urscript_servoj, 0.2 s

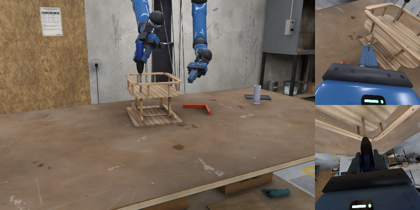R joints 3 49 55 -26 -76 44, 791 -345 286, 42 -45 -79, 73 68 1, 36. L joints -17 26 63 41 -37 132, 712 -72 170, 63 -61 -48, -70 -72 0, 2. Torso joints 724. Base. Camera 1982 -562 406, -94 23 -26, 24 97 0
servoj([0.0476, 0.8622, 0.9616, -0.4518, -1.3319, 0.7701]) # right
rq_move(156) # right
servoj([-0.2973, 0.4565, 1.1008, 0.7234, -0.6505, 2.3031]) # left
rq_move(251) # left
set_torso([0.724])
set_base([0.000, 0.000, 0.0000])

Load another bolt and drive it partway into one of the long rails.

servoj([0.0476, 0.8634, 0.9783, -0.4571, -1.3442, 0.7631]) # right
rq_move(254) # right
servoj([-0.2976, 0.4528, 1.1074, 0.7215, -0.6518, 2.3054]) # left
rq_move(255) # left
